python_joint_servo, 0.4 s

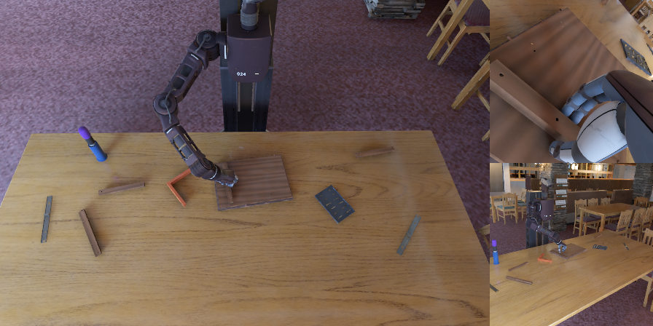R joints 73 36 -99 72 123 -54 -80, 503 -95 29, 0 1 -100, -15 99 1, 27, tips 12 19 105, 20 59 105, 6 58 105, -8 35 52, -18 34 47. Torso joints 638. Base. Camera 1117 -54 1180, -52 3 -85, 2 100 2
arm.servo_j([1.279, 0.624, -1.730, 1.260, 2.142, -0.949, -1.390])
arm.gripper.move(0.027)
arm.move_thumb(0.012, 0.019, 0.105)
arm.move_index(0.020, 0.059, 0.105)
arm.move_middle(0.006, 0.058, 0.105)
arm.move_ring(-0.008, 0.035, 0.052)
arm.move_little(-0.018, 0.034, 0.047)
torso.move(0.638)
base.move(0.000, 0.000, 0.000)

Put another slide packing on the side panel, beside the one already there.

arm.servo_j([1.319, 0.650, -1.722, 1.314, 2.133, -0.968, -1.341])
arm.move_thumb(0.012, 0.019, 0.104)
arm.move_middle(0.006, 0.059, 0.105)
arm.move_ring(-0.008, 0.034, 0.055)
arm.move_little(-0.018, 0.033, 0.049)
